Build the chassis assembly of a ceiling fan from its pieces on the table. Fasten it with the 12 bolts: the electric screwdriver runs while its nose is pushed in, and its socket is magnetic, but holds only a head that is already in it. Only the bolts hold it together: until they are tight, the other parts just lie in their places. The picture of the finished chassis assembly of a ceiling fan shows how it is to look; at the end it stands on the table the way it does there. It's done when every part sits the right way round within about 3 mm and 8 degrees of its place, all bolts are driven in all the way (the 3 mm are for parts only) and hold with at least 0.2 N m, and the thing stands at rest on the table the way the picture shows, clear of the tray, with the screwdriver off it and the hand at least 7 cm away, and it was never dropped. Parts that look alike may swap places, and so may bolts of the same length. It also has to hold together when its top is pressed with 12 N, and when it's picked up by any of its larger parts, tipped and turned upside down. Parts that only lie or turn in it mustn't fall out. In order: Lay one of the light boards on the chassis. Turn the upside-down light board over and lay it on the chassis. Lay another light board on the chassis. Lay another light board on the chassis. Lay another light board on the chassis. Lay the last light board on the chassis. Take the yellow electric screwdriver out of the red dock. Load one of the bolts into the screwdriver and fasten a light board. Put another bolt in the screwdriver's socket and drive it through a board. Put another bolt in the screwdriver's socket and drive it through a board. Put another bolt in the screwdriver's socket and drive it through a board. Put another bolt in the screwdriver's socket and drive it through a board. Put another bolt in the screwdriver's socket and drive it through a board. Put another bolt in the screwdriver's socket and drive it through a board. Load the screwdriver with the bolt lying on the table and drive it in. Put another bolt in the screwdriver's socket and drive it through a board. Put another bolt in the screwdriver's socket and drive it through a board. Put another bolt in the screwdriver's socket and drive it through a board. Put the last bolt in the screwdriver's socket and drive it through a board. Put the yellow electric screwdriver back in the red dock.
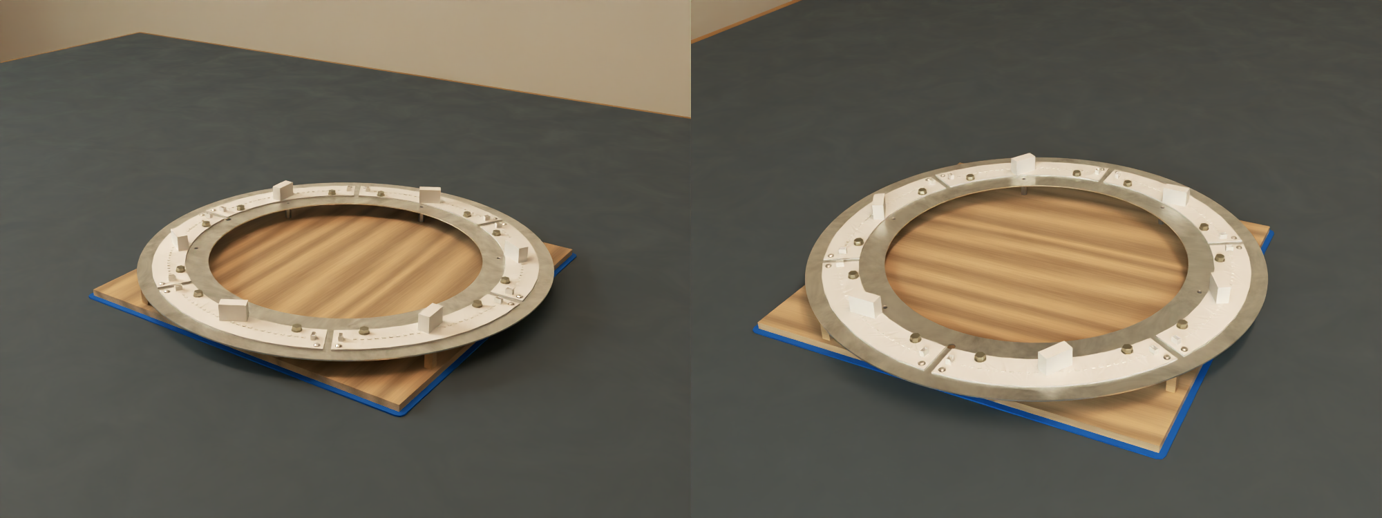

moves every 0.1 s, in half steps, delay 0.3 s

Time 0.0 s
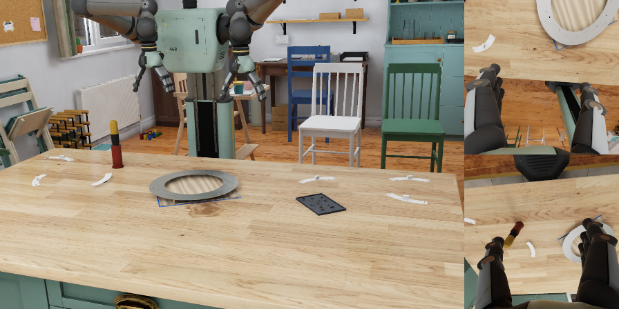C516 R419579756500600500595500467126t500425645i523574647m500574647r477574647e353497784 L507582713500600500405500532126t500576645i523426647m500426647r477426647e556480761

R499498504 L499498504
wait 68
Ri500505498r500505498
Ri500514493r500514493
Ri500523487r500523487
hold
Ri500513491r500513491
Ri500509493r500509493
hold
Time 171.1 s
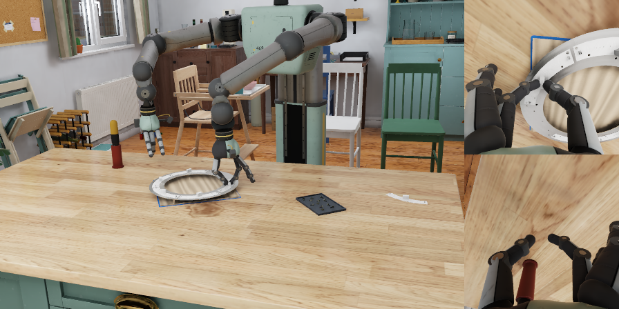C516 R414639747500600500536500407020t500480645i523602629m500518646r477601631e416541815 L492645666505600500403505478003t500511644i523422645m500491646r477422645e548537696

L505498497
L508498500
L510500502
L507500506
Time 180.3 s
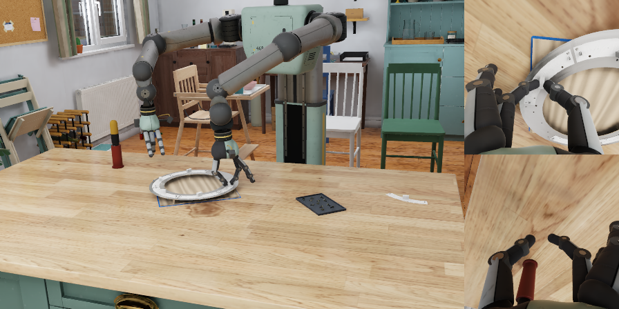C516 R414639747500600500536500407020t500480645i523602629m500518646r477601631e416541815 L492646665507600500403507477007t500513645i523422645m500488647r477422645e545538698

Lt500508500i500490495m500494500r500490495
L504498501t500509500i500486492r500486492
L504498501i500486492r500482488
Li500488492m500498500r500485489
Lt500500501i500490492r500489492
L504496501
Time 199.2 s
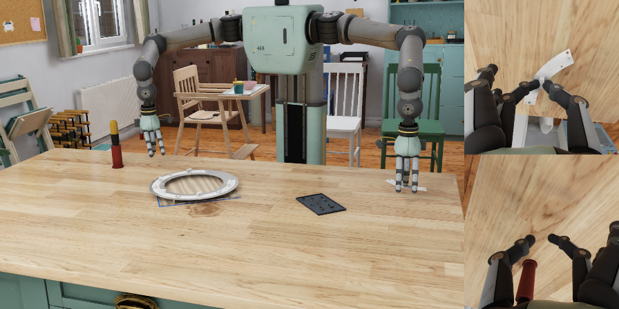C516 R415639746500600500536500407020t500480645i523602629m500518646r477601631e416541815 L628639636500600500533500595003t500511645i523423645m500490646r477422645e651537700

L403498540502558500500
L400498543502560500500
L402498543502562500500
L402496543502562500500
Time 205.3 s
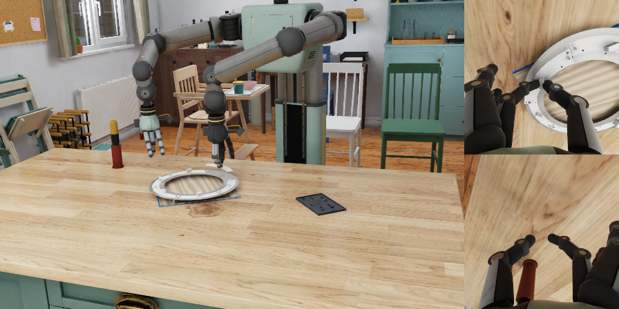C516 R414639747500600500536500407020t500480645i523602629m500518646r477601631e416541814 L484639697503600504471505405003t500511645i523423645m500490646r477422645e548534695

L506522500
L504516499
L504510501
L504506501
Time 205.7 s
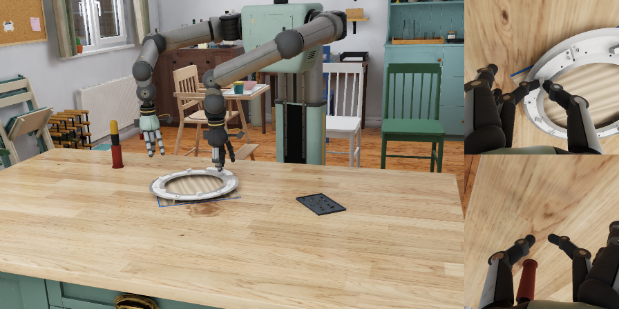C516 R414639747500600500536500407020t500480645i523602629m500518646r477601631e416541814 L485643697504600504471505405003t500511645i523423645m500490646r477422645e547537696

hold
L503500503
hold
L500500500
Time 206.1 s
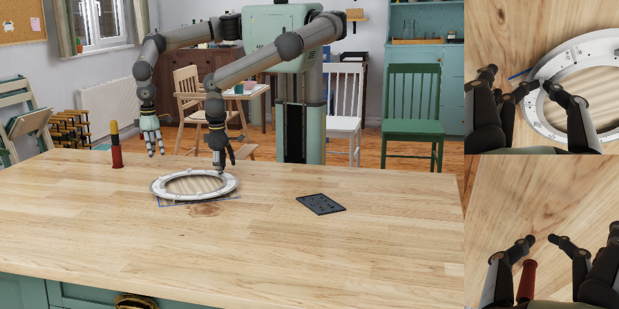C516 R414639747500600500536500407020t500480645i523602629m500518646r477601631e416541814 L485645697504600504471505405003t500511645i523423645m500490646r477422645e547538697

hold
L500500498
L504500499
L508500500
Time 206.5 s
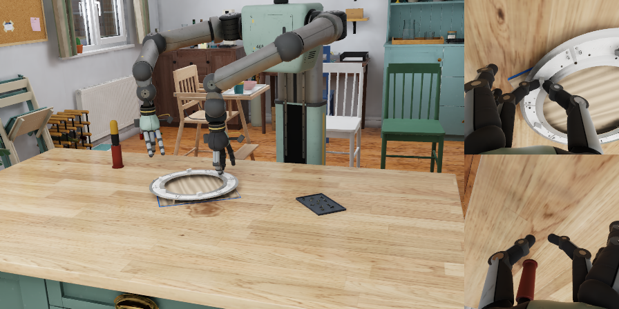C516 R414639747500600500536500407020t500480645i523602629m500518646r477601631e416541814 L485646696504600504471505405003t500511645i523423645m500490646r477422645e547538697

L508500502
L503498505
hold
L499500504
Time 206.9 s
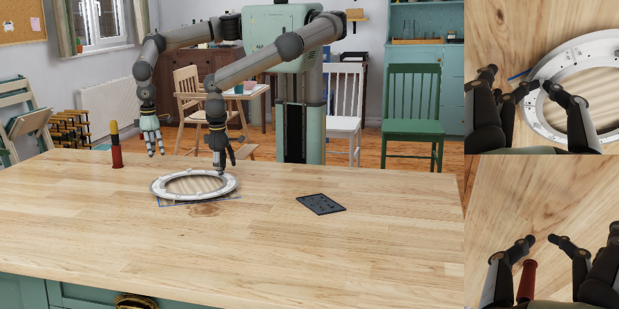C516 R414639747500600500536500407020t500480645i523602629m500518646r477601631e416541814 L485646696504600504471505405003t500511645i523423645m500490646r477422645e548538696

L498500501
L500500502
L504500501
hold
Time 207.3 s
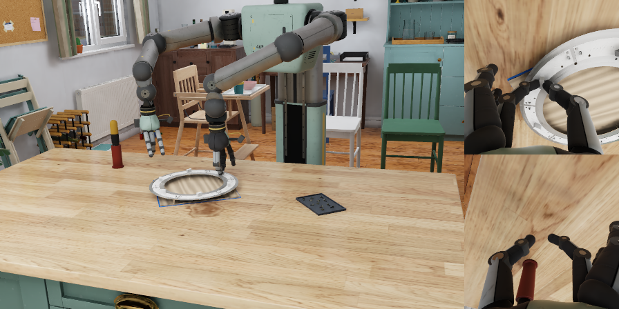C516 R414639747500600500536500407020t500480645i523602629m500518646r477601631e416541814 L485646696504600504471505405003t500511645i523423645m500490646r477422645e547538697

hold
L501498502
hold
hold
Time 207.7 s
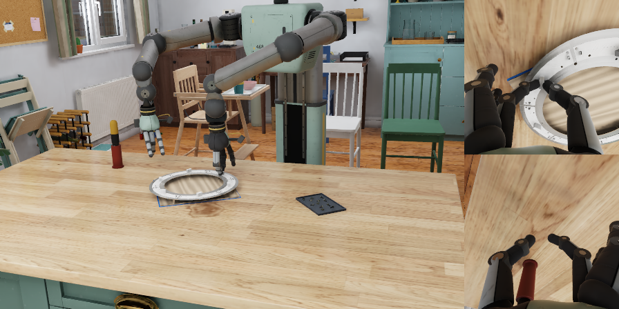C516 R414639747500600500536500407020t500480645i523602629m500518646r477601631e416541814 L485646696504600504471505405003t500511645i523423645m500490646r477422645e547539697

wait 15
Lm500510496
hold
hold
hold
hold
Lt500494498m500508497
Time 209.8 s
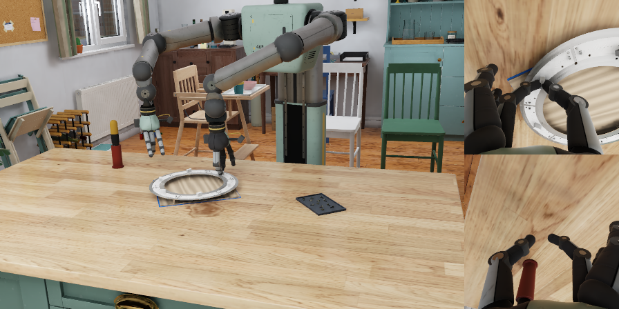C516 R414639747500600500536500407020t500480645i523602629m500518646r477601631e416541814 L485646697504600504471505405002t500511645i523423645m500491646r477422645e547539697

Lt500498499m500503499
Lt500501500m500499500
hold
Lt500501500m500499500
Lt500501500
Lt500503500m500497500
Lt500507500i500493497m500494500r500493497
Lt500509500i500484491m500493500r500484492
Lt500506500i500483491m500494500r500484491
Li500485490r500485489
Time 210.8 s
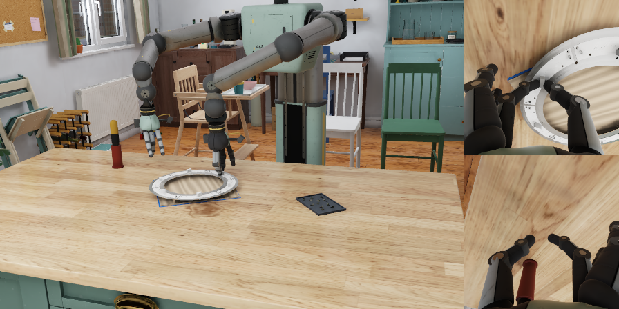C516 R414639747500600500536500407020t500480645i523602629m500518646r477601631e416541815 L485646697504600504471505405010t500515645i523419644m500487646r477419643e547539697

Li500489492r500491492
Li500495496r500490492
L504494499
L504488499i500496496
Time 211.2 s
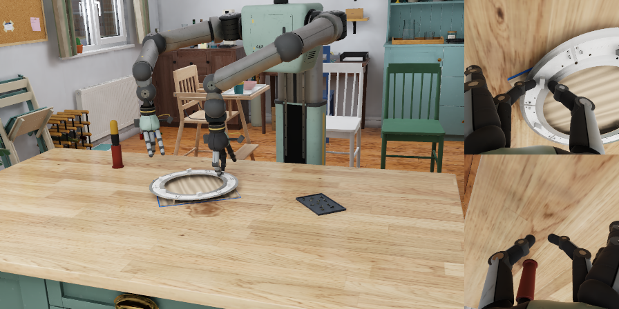C516 R414639747500600500536500407020t500480645i523602629m500518646r477601631e416541814 L485646697504600504471505405019t500520645i523403634m500483646r477405635e547539697

L501480496
L499476489i500497497
L494476474i500497498
L490480458
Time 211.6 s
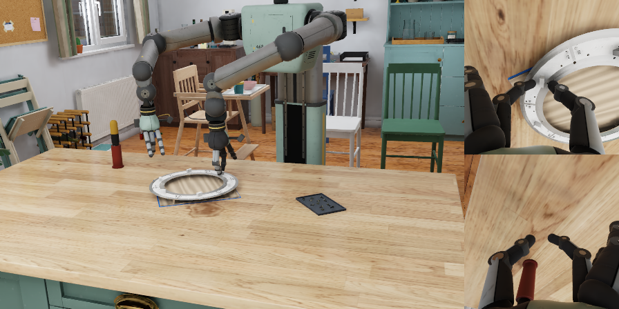C516 R414639747500600500536500407020t500480645i523602629m500518646r477601631e416541814 L484643696504600504471505405019t500520645i523401632m500483646r477398630e547537696

L485484445i500497497
L484490440
L490494450
L495496470
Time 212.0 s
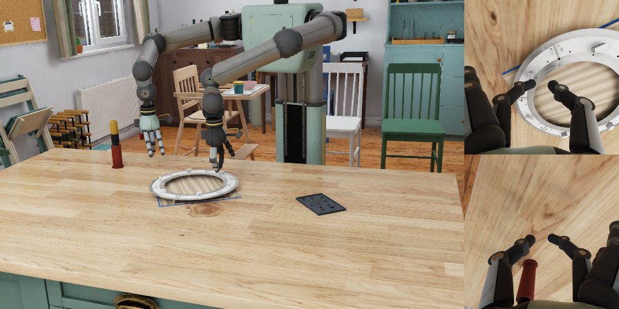C516 R414639747500600500536500407020t500480645i523602629m500518646r477601631e416541814 L481640686504600505471506405019t500520645i523398630m500483646r477398630e545535698

L500496485
hold
hold
hold
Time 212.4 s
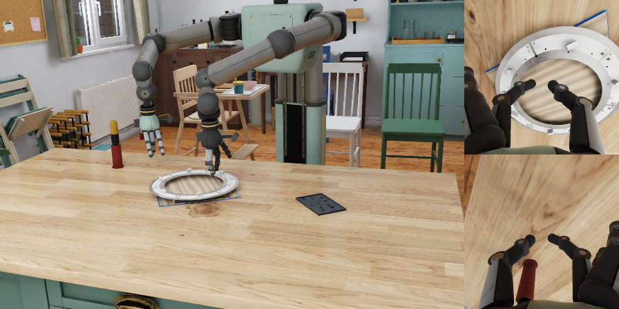C516 R414639747500600500536500407020t500480645i523602629m500518646r477601631e416541815 L480639680504600505471506405019t500520645i523397629m500483646r477398630e540536702

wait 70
Rt500498501i500499501m500502501r500501499
Rt500486505i500493506m500514504r500495504
Rt500470505i500483512m500529504r500489508
Rt500454501i500476515m500544501r500482511
Rt500456497i500478513m500543497r500480511
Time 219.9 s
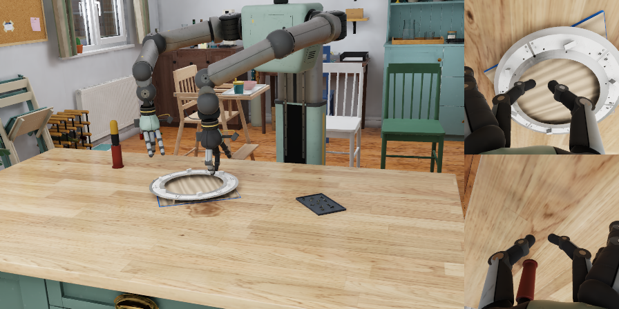C516 R414639747500600500536500407026t500478646i523601630m500521648r477599632e416541814 L480639680504600504471505405019t500520645i523397629m500483646r477398630e540536702

Rt500470495i500486507r500487505
Rt500483495m500515496r500495501
Rt500491497
Rr500501498
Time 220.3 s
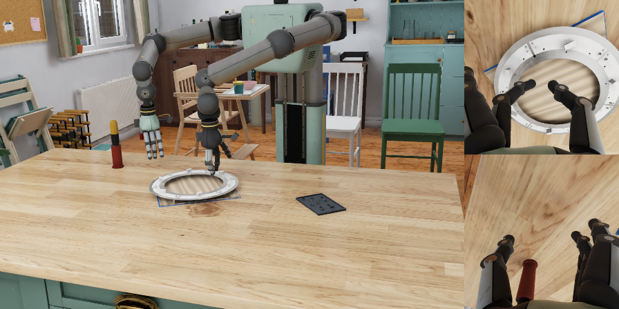C516 R414639747500600500536500407118t500433648i523577646m500569648r477575648e416541814 L480639680504600504471505405019t500520645i523397629m500483646r477398630e540536702

Rt500497499
hold
hold
hold
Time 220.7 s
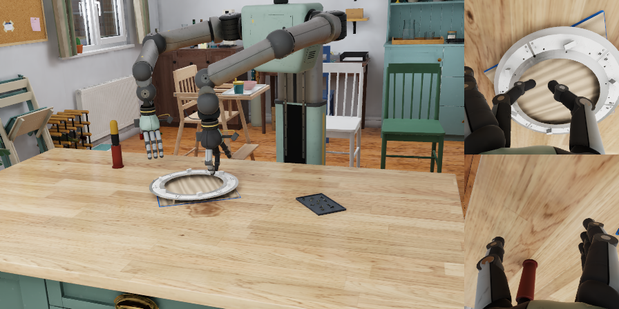C516 R414639747500600500536500407126t500424645i523574646m500574646r477574646e416541814 L480639680504600504471505405019t500520645i523397629m500483646r477398630e540536702

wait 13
R502494500t500502500i500498500m500498500r500498500
R498486501500496500500t500504501i500498501m500498501r500497501
R489472501500490500500t500510503i500495502m500495502r500494502
R481452501500482500500t500520505i500489503m500489503r500489503e495460495
R473432499500476500500t500520505i500489503m500489503r500489503e496436493
R465416499500470500500t500526504i500486503m500486503r500486503e498422491
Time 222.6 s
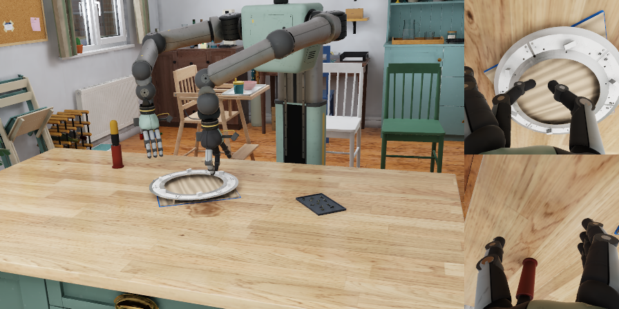C516 R413637747500600500539500408126t500428646i523572647m500572647r477571647e416539815 L480639680504600504471505405019t500520645i523397629m500483646r477398630e540536702

R461406498500466500500t500516501i500492501m500491501r500491501e503412488
R461404498500466500500t500515500i500492501m500492501r500492501e507416487 L503500503e495506505
R461404498500466500500t500507498i500496499m500496499r500496499e511428488
R459402498502466500500t500510497i500493499m500494499r500493499e516432485
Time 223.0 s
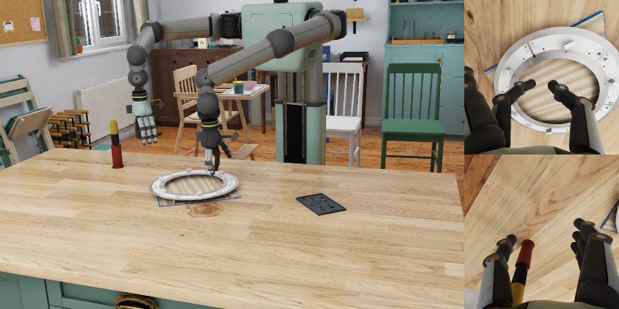C516 R404617746501600500561500421085t500454651i523557651m500556651r477555650e415523815 L479639680504600504471505405019t500520645i523397629m500483646r477398630e540535703

R454406495501462502500t500506496i500495498m500495498
R445424496500454502500t500511495i500491498m500491498r500491498
R438446499500448500500t500507496i500492498m500492498r500492498
R433466497502446500500t500517493i500477495m500477495r500477495
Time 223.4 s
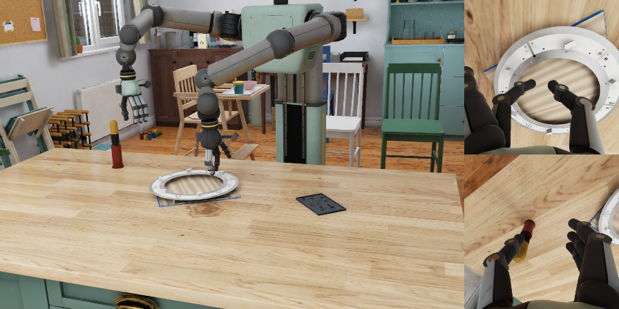C516 R394598745500600500580500441068t500464648i523549649m500549649r477548649e417507814 L480639679504600504471505405019t500520645i523397629m500483646r477398630e540536702

R439484495502450500500t500493499i500493498m500493498r500494498
R457494497500462502500i500497499m500497499r500498499
R475496500500476502500r500505501
R491498502
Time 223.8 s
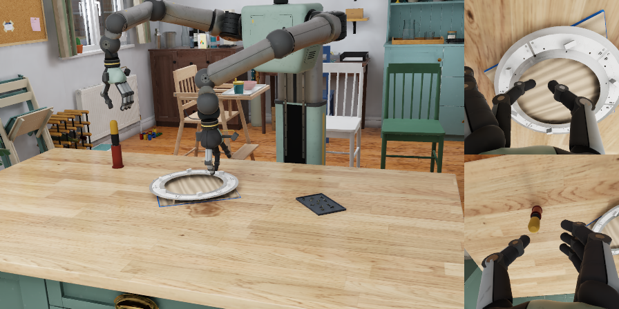C516 R381592745501600500596499471042t500474643i523533646m500533646r477532646e420504806 L479639680504600504471505405019t500520645i523397629m500483646r477398630e540536702

R501498502500498502500
Rt500499500
R504498501
hold
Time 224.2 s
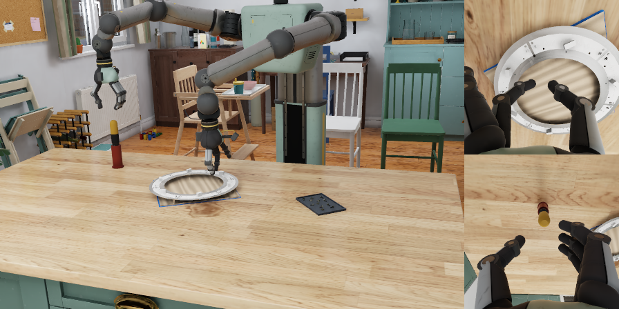C516 R378592745500600500598500481057t500462645i523536646m500536646r477537647e421504804 L479639680504600504471505405019t500520645i523397629m500483646r477398630e540536702

hold
hold
hold
hold
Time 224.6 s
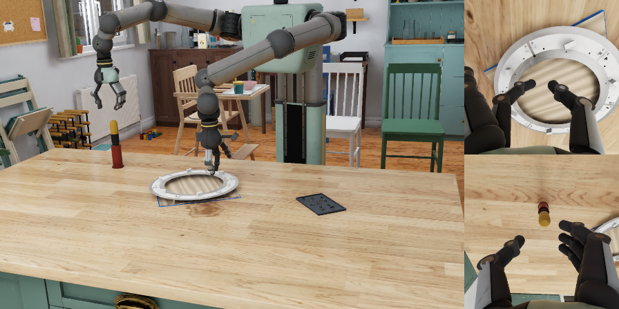C516 R378592744500600500598500481057t500462645i523536646m500537646r477537647e421504804 L479639680504600504471505405019t500520645i523397629m500483646r477398630e540536702

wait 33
R503502503
R503508503
R503520505
R504532507
R504542509498500500500e496520499
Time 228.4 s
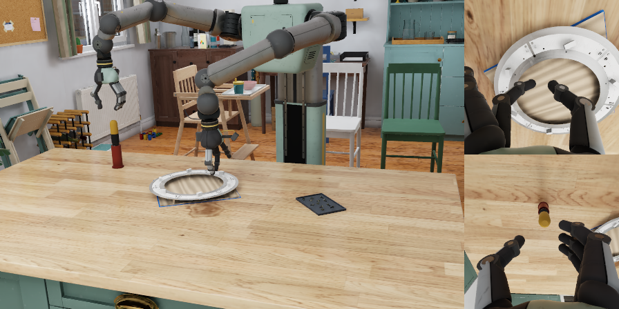C516 R377593745500600500598500481057t500462645i523536646m500537646r477537647e421505804 L479639680504600504471505405019t500520645i523397629m500483646r477398630e540536702

R504548507
R505556505
R503560503
R503564503
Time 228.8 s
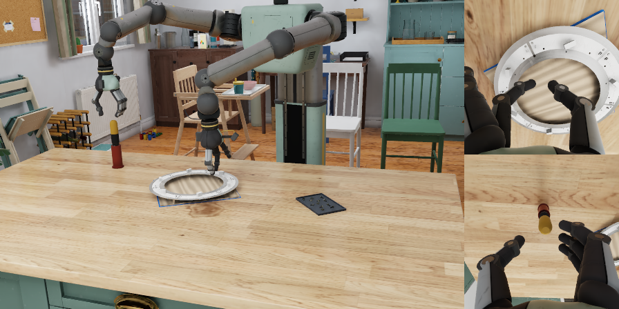C516 R378603746500600499598500481057t500462645i523536646m500537646r477537647e420509806 L479639680504600504471505405019t500520645i523397629m500483646r477398630e540536702

R504566501e497552487
R504564501
R504560501
R504548501
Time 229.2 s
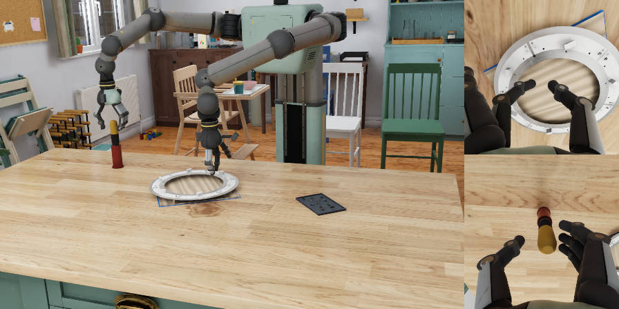C516 R378616746500600499598499481057t500462645i523536646m500537646r477537647e418517804 L479639679504600504471505405019t500520645i523397629m500483646r477398630e540536702

R504534501e503536486
R504520501
R503510503
R502504500
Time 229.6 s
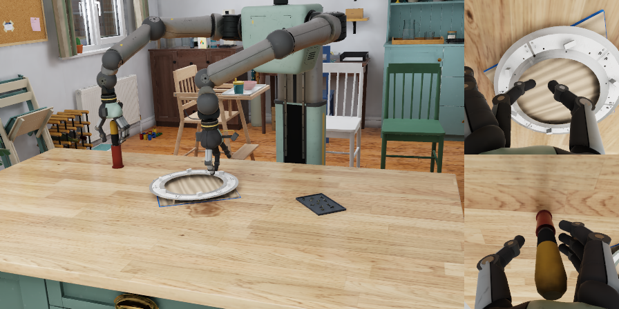C516 R378628746500600499598499481057t500462645i523536646m500537646r477537647e419525803 L479639679504600504471505405019t500520645i523397629m500483646r477398630e540536701

hold
hold
Rt500502500i500498500m500498500r500498500
Rt500505500i500495500m500495500r500495500
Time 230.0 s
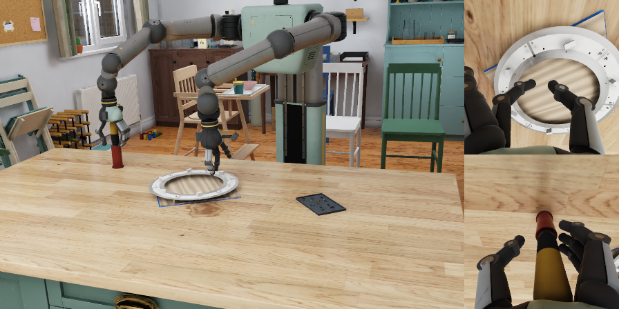C516 R378629746500600499598500481057t500462645i523536646m500537646r477537647e419527802 L480639680504600504471505405019t500520645i523397629m500483646r477398630e540536702

hold
Rt500505500i500495500m500495500r500495500
Rt500505500i500495500m500501500r500495500
Rt500505500i500495500r500495500
Rt500505500i500495500r500495500
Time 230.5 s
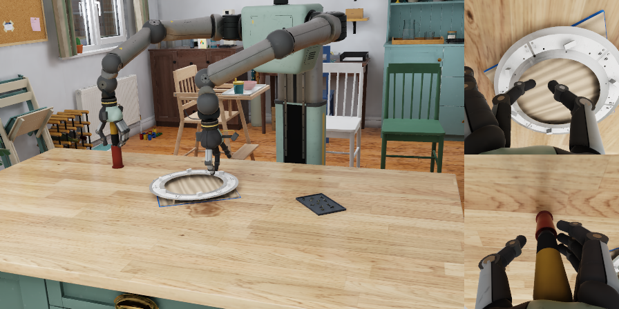C516 R378629746500600499598500481050t500466645i523532646m500533646r477533647e419527802 L480639680504600504471505405019t500520645i523397629m500483646r477398630e540536702

Rt500505500i500495500r500495500
Rt500505500i500495500r500495500
Rt500505500i500495500r500495500
Rt500505500i500495500r500495500
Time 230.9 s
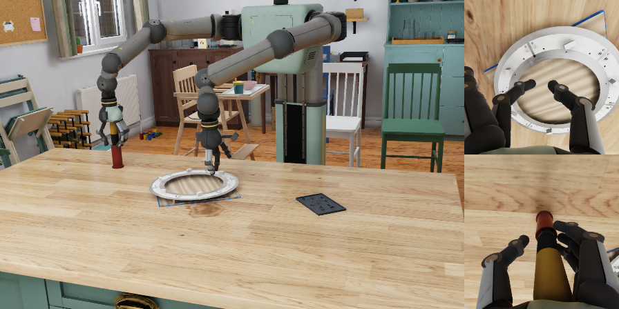C516 R378629746500600499598500481046t500471645i523526646m500535646r477527647e419527802 L479639680504600504471505405019t500520645i523397629m500483646r477398630e540536702

Rt500505500i500496500r500495500
Rt500505500i500495500r500495500
Rt500505500i500495500r500495500
Rt500505500i500495500r500495500
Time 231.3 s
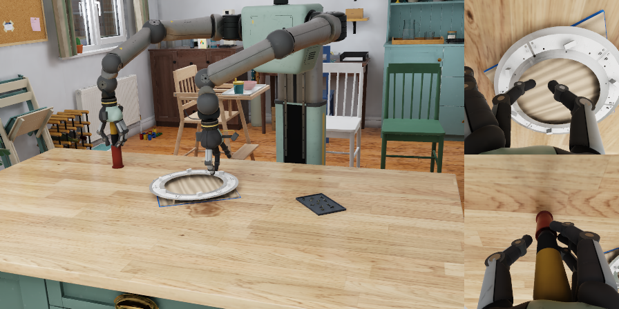C516 R378629746500600499598500481040t500477645i523521646m500535646r477521647e419527802 L479639680504600504471505405019t500520645i523397629m500483646r477398630e540536702

Rt500505500i500495500r500495500
Rt500505500i500494500r500494500
Rt500500499r500494500
Ri500493499r500493499
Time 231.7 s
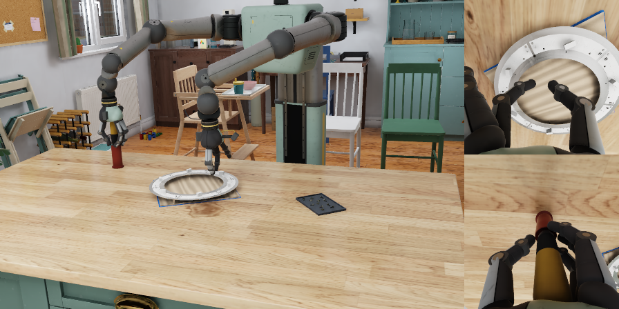C516 R378629746500600499598499481036t500482645i523518647m500535646r477516647e419527802 L480639680504600504471505405019t500520645i523397629m500483646r477398630e540536702

Rt500501500i500497499r500498499
Rt500508498i500494498m500497500r500495498
Rt500509498m500496500
R501500502
Rt500507498i500493498r500497499
Rt500508497i500491497m500497499r500495498
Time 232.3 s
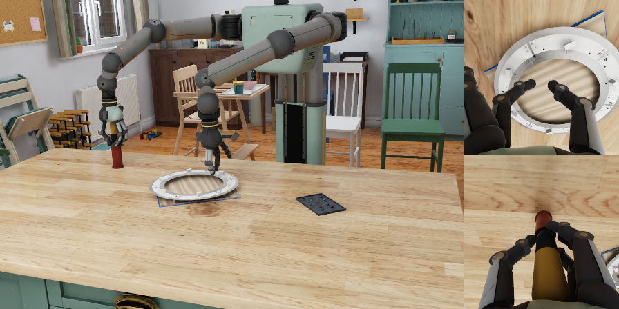C516 R378629746501600499598499481031t500485644i523517648m500533646r477512647e419527802 L480639680504600504471505405019t500520645i523397629m500483646r477398630e540536702

Rt500508497i500490497
Rt500509496m500497499r500495498
Rt500510496i500489496
Ri500488496m500497500r500495498
Rt500511496
Rt500512495i500487495m500497500
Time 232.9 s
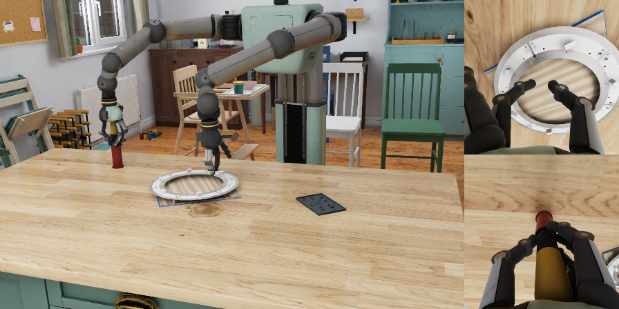C516 R378629746501600499598499481025t500487644i523518648m500530646r477509646e419526802 L480639680504600504471505405019t500520645i523397629m500483646r477398630e540536702

Rm500496500r500495498
Rt500513494i500486495r500494498
Rt500514494i500485495m500495500
Rt500515494r500494498
Rt500516493i500484494m500494499r500494498
hold
Rt500517492i500483493m500493499r500493497
Rt500518491i500482493r500493497
Rt500519491i500481493m500493499
Rt500520490r500492497
Ri500480492m500492499
Rt500521489
Ri500479492m500491499
Rt500522488i500479491
Rt500523488i500478491m500490499r500493497
R503500503t500524487m500490498r500492496
R503496503i500477490m500489498
R503490503t500525486
R503478503
R503458503
R503436503
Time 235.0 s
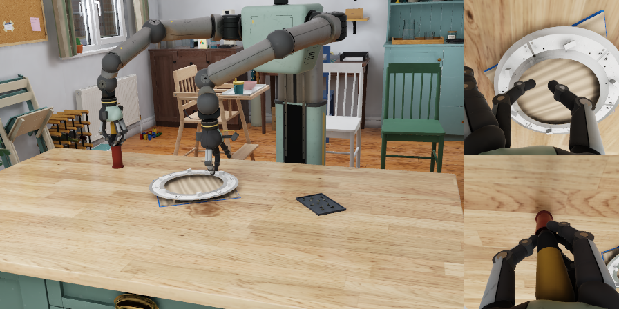C516 R378629746501600499598499481023t500488644i523518648m500529646r477507646e419526802 L479639679504600504471505405019t500520645i523397629m500483646r477398630e540536702

R506422501t500522488i500489496m500484497r500493497
R504422499i500499501m500481496
R503418497i500501502
R502420499502500500500t500522487i500499501m500480496
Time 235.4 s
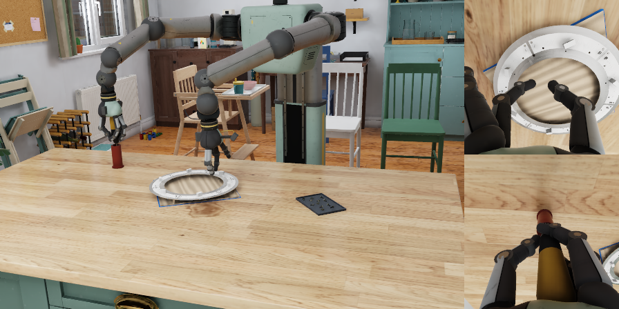C516 R378618746500600499598500481022t500492643i523497640m500532646r477499642e418520805 L480639680504600504471505405019t500520645i523397629m500483646r477398630e541536701

R504426501i500498500r500498500
R505436503i500497499
R505454503i500497498
R503472503
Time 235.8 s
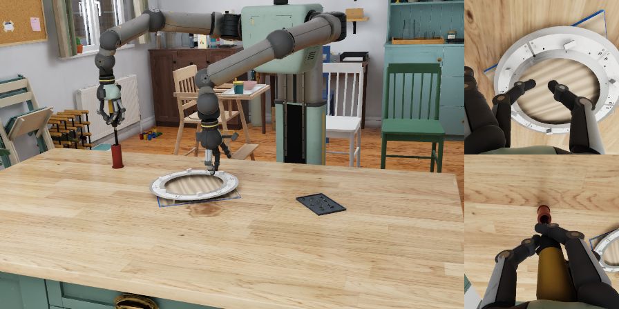C516 R377604746500600500598500481022t500492643i523499642m500532646r477496640e419512806 L479639679504600504471505405019t500520645i523397629m500483646r477398630e540536702

R502484500i500498499
hold
R506496501
hold
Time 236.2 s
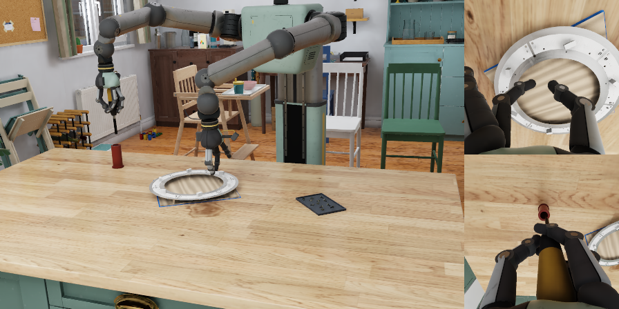C516 R377596746500600500598500481022t500492643i523497641m500532646r477494641e419509806 L479639680504600504471505405019t500520645i523397629m500483646r477398630e540536702

hold
hold
hold
hold
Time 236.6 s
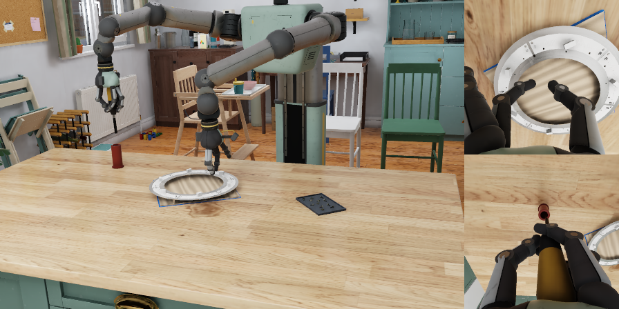C516 R378596746500600500598500481022t500492644i523497641m500532646r477494641e419509807 L479639680504600504471505405019t500520645i523397629m500483646r477398630e540536702

hold
hold
Ri500498499
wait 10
Rt500522488
hold
Ri500497499
Ri500497498m500479495
Rt500521487
hold
Ri500499499
Ri500499500
hold
hold
hold
Ri500498499
hold
hold
hold
hold
hold
hold
hold
hold
hold
Lt500502501m500497501
Lt500514504m500485504
Lt500533506m500465505
Lt500548501m500456501
Lt500545496m500458496
